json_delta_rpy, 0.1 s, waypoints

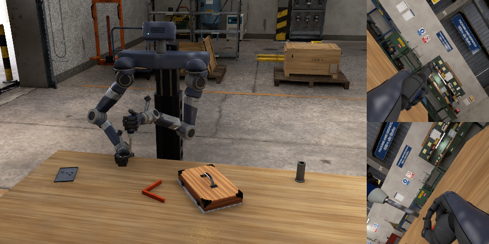R 509 -54 116, 49 86 15, 87 -50 0, 0, tips 18 39 106, 19 51 108, 7 45 62, -10 43 56, -22 42 51. L 538 -92 329, 56 -82 14, -82 -57 -8, 0, tips 65 -95 79, 21 -41 77, 5 -38 76, -11 -37 75, -29 -47 76. Base. Camera 2122 531 946, -92 -18 -35, -19 98 -1

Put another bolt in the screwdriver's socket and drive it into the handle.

{"right": {"position": {"x": -0.1, "y": 0.0, "z": 0.1}, "rotation": {"roll": -0.3, "pitch": 0.2, "yaw": -0.2}, "thumb": {"thumb_x": 0.6, "thumb_y": 2.9, "thumb_z": -1.6}, "index": {"index_x": 0.7, "index_y": -3.2, "index_z": -2.3}, "middle": {"middle_x": 0.0, "middle_y": 0.0, "middle_z": 0.4}, "ring": {"ring_x": -0.1, "ring_y": 0.2, "ring_z": -0.4}, "little": {"little_x": 0.4, "little_y": 0.0, "little_z": 0.0}}, "left": {"position": {"x": -2.1, "y": -1.3, "z": -6.6}, "rotation": {"roll": 0.1, "pitch": 0.3, "yaw": -0.4}, "thumb": {"thumb_x": -0.4, "thumb_y": -0.3, "thumb_z": 0.0}, "index": {"index_x": 0.0, "index_y": -0.5, "index_z": -5.6}, "middle": {"middle_x": 0.1, "middle_y": -1.8, "middle_z": -6.5}, "ring": {"ring_x": 0.2, "ring_y": -1.7, "ring_z": -4.9}, "little": {"little_x": -0.2, "little_y": -0.1, "little_z": -1.3}}, "base": {"forward": 0.0, "left": -0.1, "turn_left": 0.0}}
